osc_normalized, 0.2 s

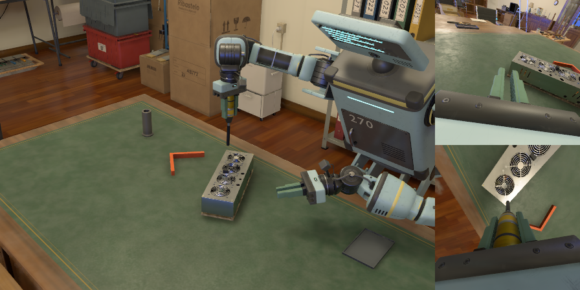R 486 -351 229, 0 3 -100, 100 -9 0, 32. L 595 -23 116, 75 -63 -18, -64 -76 0, 12. Base. Camera 1561 674 918, -62 -62 -48, -72 70 2

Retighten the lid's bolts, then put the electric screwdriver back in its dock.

[0.151, 0.169, 0.068, 0.000, 0.000, 0.000, 0.99, 0.000, 0.000, 0.000, 0.000, 0.000, 0.000, 0.78, 0.000, 0.000, 0.000]
